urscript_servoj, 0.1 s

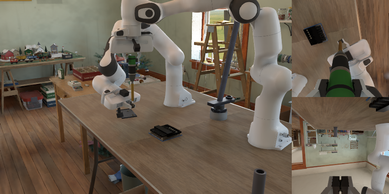R joints -30 44 52 116 56 52 -134, 569 -30 178, -25 93 -28, -97 -26 0, 3. L joints 24 13 15 91 -4 76 -66, 564 -21 407, 1 0 -100, 97 -26 1, 35. Camera 1202 1146 635, -50 -82 -30, -85 52 -2
servoj([-0.5166, 0.7694, 0.9023, 2.0195, 0.9747, 0.9102, -2.3467]) # right
rq_move(247) # right
servoj([0.4140, 0.2268, 0.2663, 1.5908, -0.0687, 1.3239, -1.1437]) # left
rq_move(144) # left

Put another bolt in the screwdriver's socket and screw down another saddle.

servoj([-0.4936, 0.8044, 0.8729, 1.9493, 0.8815, 1.0199, -2.3110]) # right
rq_move(255) # right
servoj([0.4135, 0.2265, 0.2664, 1.5887, -0.0674, 1.3260, -1.1457]) # left
rq_move(255) # left
